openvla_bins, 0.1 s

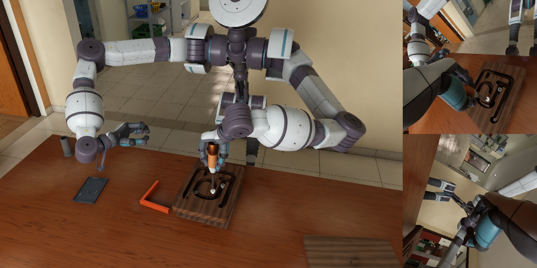R -210 -1 1315, 100 -2 7, -7 -63 78, 10, tips 24 37 133, 26 80 135, 8 54 93. L 41 105 1156, -5 88 47, 63 40 -67, 24, tips 21 -33 153, 34 -76 154, 9 -78 154. Base. Camera 971, -2 -83 -56

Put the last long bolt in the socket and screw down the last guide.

128 128 128 128 128 128 22 128 128 128 128 128 128 128 128 128 128 129 129 128 128 128 19 128 128 128 128 128 128 128 128 128 128 128 128
